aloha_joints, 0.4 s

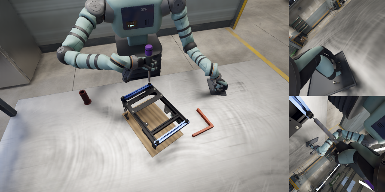R joints 61 48 -54 106 -62 47 13, 450 35 278, 48 86 -17, -87 45 -19, 0, tips 31 55 85, 17 29 61, 4 27 61. L joints 17 23 4 91 22 -111 121, 468 449 0, 14 -2 -99, -9 -100 0, 0, tips 15 -31 90, 15 -48 91, 5 -37 57. Torso joints 255. Base. Camera 993 -133 744, -63 10 -77, 20 98 -4
[0.292, 0.396, 0.068, 1.584, 0.379, -1.931, 2.111, 0.00, 0.015, -0.031, 0.090, 0.015, -0.048, 0.091, 0.005, -0.037, 0.057, 1.062, 0.842, -0.944, 1.845, -1.075, 0.816, 0.229, 0.00, 0.031, 0.055, 0.085, 0.017, 0.029, 0.061, 0.004, 0.027, 0.061, 0.255, 0.000, 0.000, 0.000]

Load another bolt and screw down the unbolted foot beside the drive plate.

[0.295, 0.394, 0.068, 1.583, 0.378, -1.933, 2.112, 0.01, 0.015, -0.032, 0.089, 0.015, -0.047, 0.091, 0.005, -0.037, 0.056, 1.067, 0.844, -0.947, 1.846, -1.077, 0.817, 0.235, 0.00, 0.028, 0.058, 0.084, 0.018, 0.038, 0.047, 0.004, 0.039, 0.046, 0.255, 0.000, 0.000, 0.000]
